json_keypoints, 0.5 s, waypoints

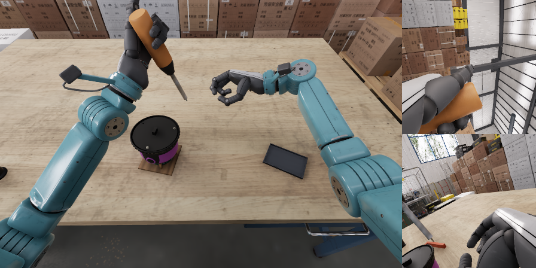R 613 -38 147, -45 78 -44, 85 52 5, 4, tips 17 33 107, 18 61 108, 6 44 74. L 563 52 373, 7 -78 63, -99 -10 -2, 0, tips 65 -96 78, 20 -28 80, 4 -26 67. Base. Head 0 50. Camera 186 0 501, 64 0 -77, 0 -100 0
{"right": {"points": [666.8, -131.7, 199.0, 602.9, -44.2, 146.0, 623.5, -31.7, 147.3], "thumb": [17.5, 33.3, 106.6], "index": [18.0, 61.1, 107.9], "middle": [6.2, 43.8, 74.3]}, "left": {"points": [554.8, 144.8, 297.6, 552.7, 50.8, 372.8, 572.6, 52.8, 373.2], "thumb": [65.2, -96.4, 77.7], "index": [20.2, -27.8, 79.6], "middle": [4.3, -26.1, 66.7]}, "base": [0.0, 0.0, 0.000], "head": [0.001, 0.871]}

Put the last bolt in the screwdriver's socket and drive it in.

{"right": {"points": [643.6, -81.7, 231.4, 592.0, -14.9, 145.2, 610.5, -0.7, 148.4], "thumb": [17.3, 32.7, 106.5], "index": [17.6, 61.5, 108.6], "middle": [6.2, 44.0, 74.5]}, "left": {"points": [544.5, 211.5, 303.1, 555.7, 100.6, 348.5, 575.3, 103.6, 346.6], "thumb": [64.8, -95.8, 79.5], "index": [21.4, -29.2, 69.3], "middle": [4.7, -30.6, 59.6]}}
